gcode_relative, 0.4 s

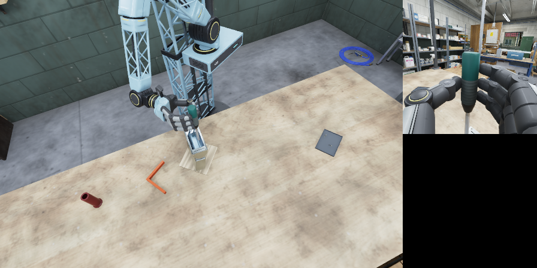R 390 -507 381, 99 10 5, 10 -100 0, 25, tips 0 -26 175, 30 23 178, 0 23 178, -30 23 178. Base. Camera 770 -830 970, -42 39 -82, 78 62 -10

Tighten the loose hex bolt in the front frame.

G91 G1 X41.7 Y-9.0 Z0.2 A0.0 B0.0 C0.0 S10.7
